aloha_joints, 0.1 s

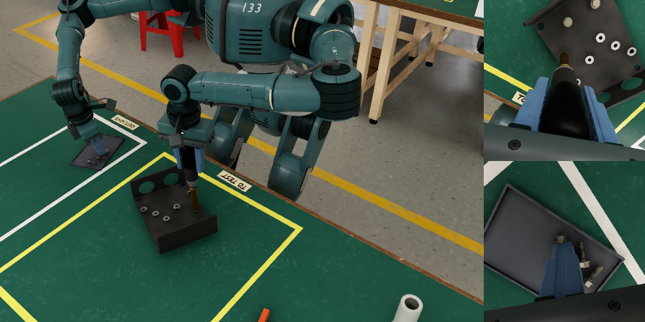R joints 73 56 -95 101 -92 77 -113, 401 -260 22, -18 8 -98, 39 92 0, 0. L joints 100 34 -101 110 -84 83 -86, 410 109 170, 0 1 -100, 33 -94 -1, 36. Torso joints 357. Base. Camera 961 697 867, -59 -47 -65, -61 79 -1
[1.748, 0.601, -1.762, 1.921, -1.461, 1.446, -1.501, 0.33, 1.277, 0.973, -1.656, 1.755, -1.605, 1.352, -1.967, 0.00, 0.357, 0.000, 0.000, 0.000]

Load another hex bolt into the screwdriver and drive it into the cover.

[1.739, 0.607, -1.764, 1.921, -1.464, 1.434, -1.508, 0.00, 1.268, 0.969, -1.662, 1.747, -1.610, 1.343, -1.969, 0.00, 0.356, 0.000, 0.000, 0.000]
